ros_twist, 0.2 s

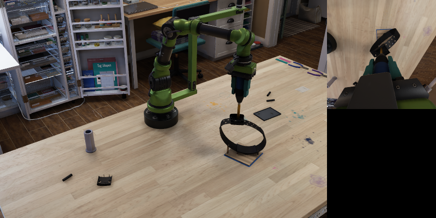R 414 102 1063, 1 0 -100, 92 40 1, 38. Camera 1307 -844 1757, -72 47 -52, 56 83 -3

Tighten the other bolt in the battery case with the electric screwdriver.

twist: {linear: {x: 0.000, y: 0.000, z: -0.005}, angular: {x: 0.00, y: 0.00, z: 0.00}}
gripper: {position: 0.028}
